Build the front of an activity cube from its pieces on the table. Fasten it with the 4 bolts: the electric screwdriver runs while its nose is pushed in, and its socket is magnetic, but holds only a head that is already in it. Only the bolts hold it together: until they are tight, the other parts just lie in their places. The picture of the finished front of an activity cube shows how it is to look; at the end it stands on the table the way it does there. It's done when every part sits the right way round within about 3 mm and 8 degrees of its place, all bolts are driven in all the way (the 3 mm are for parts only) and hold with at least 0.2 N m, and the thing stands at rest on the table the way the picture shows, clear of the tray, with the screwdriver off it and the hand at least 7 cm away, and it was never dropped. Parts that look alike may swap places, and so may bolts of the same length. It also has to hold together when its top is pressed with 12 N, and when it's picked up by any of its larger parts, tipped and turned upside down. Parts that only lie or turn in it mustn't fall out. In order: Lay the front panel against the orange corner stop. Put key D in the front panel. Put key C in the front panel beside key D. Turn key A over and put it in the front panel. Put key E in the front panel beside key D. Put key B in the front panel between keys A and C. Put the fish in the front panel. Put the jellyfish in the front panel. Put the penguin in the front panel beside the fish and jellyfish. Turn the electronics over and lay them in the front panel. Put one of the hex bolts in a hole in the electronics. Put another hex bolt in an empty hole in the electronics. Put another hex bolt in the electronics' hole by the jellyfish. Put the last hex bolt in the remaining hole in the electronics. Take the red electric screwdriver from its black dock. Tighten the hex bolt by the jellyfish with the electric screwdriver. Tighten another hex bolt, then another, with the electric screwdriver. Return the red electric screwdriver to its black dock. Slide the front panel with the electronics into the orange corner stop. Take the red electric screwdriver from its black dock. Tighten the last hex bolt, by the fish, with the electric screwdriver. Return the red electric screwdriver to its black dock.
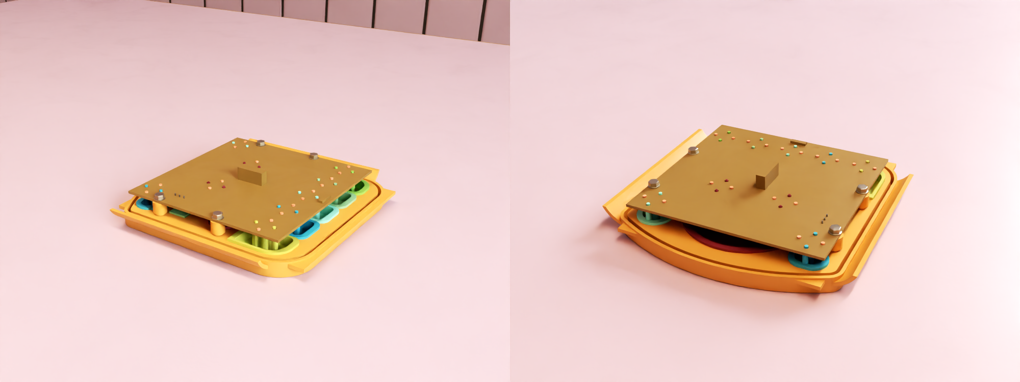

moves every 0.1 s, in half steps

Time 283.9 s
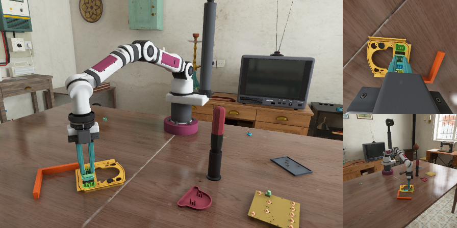C517 R440594400500600500408500460016

R501516494
hold
R500500500
hold
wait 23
R500502500
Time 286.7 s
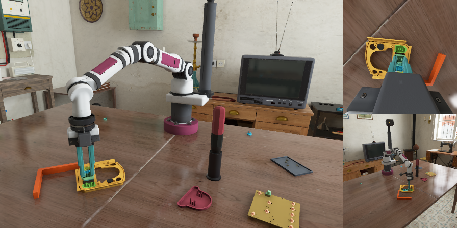C517 R440595399500600499409500459016

R500506500
R501508498
R501510498
R501510498
R501508498
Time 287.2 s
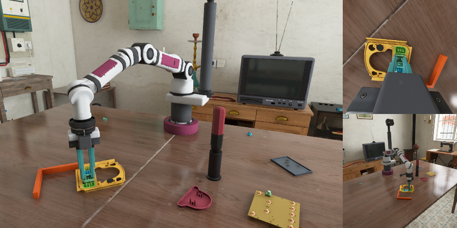C517 R440597399500600499409500459016

R500506500
R500508500
R500508500
R498508499
R499506502
